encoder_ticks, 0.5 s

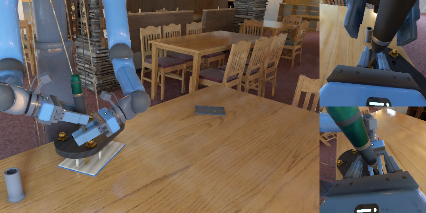R joints 15 11 89 68 -100 97, 518 -122 212, 13 91 -39, 99 -14 0, 62. L joints -18 23 58 68 -76 85, 516 -135 135, -11 -91 -39, -99 12 -2, 23. Torso joints 724. Base. Camera 1291 -403 573, -74 55 -38, 58 81 3
2218,2174,3065,2826,905,3151,62,1845,2310,2709,2817,1179,3013,23,724,0,0,2048

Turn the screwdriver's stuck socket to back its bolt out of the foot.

2218,2174,3065,2826,905,3152,62,1846,2346,2654,2813,1135,2979,23,724,0,0,2048
